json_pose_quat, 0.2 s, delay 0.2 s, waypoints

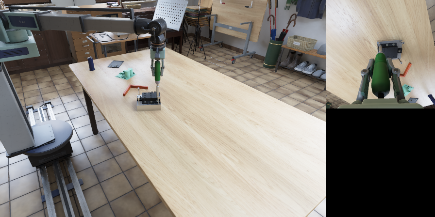R 641 -836 985, -1 1 -100, -88 48 1, 30. Base. Camera 128 -1711 1428, 44 71 -55, 85 -53 1
{"arm": {"position": [0.641, -0.836, 0.985], "rotation": [0.000, 0.508, -0.861, -0.006], "gripper": 0.030}, "base": [0.000, 0.000, 0.000]}

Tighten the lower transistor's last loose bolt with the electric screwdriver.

{"arm": {"position": [0.643, -0.836, 0.970], "rotation": [0.002, 0.505, -0.863, -0.008], "gripper": 0.000}}
